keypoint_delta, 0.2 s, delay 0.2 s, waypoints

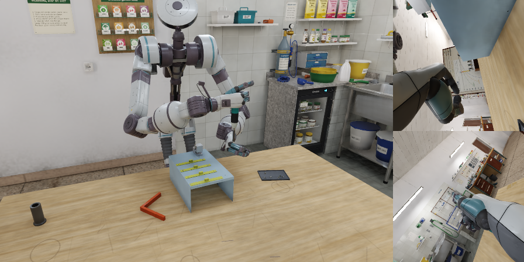R 226 298 1234, 62 -5 79, 78 -2 -62, 0, tips 85 117 98, 32 51 85, 6 51 84. L 252 600 1188, 77 24 -60, 53 30 79, 0, tips 24 -45 133, 27 -72 136, 9 -54 93. Base. Camera 752, 0 37 93, 100 1 0

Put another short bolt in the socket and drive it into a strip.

R440505489499502501499501501t499501500i500502493m500502493 L519496494503556554518549551t500500500i500500499m500500499
